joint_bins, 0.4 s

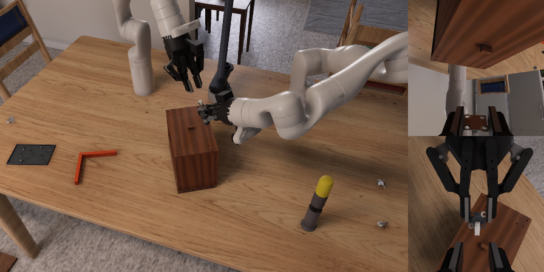R joints -10 8 -57 101 -1 46 15, 382 20 354, 25 43 -87, 87 -50 0, 26. L joints -34 57 -74 89 -5 70 94, 421 80 297, -43 -74 -52, 86 -51 1, 24. Camera 1150 309 967, -67 -22 -71, -32 95 1

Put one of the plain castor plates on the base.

128 128 128 128 128 128 128 77 127 127 127 132 125 124 126 43
